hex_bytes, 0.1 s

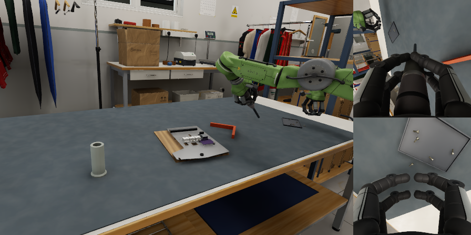R 773 334 1184, 1 100 2, -8 -2 100, 6, tips 18 -11 131, 18 11 131, -18 11 131, -18 -11 131. L 354 226 1006, 59 66 46, -57 75 -35, 0, tips 22 4 141, 18 -10 144, -18 -9 143, -18 17 145. Base. Camera 404, 2 31 95, 100 -6 0

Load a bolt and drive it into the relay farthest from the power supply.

7FD7D68568167F5A0BF4A800800800800800800800800800800800800800800800800800800FFF800800800800800800800800800800800800800800800
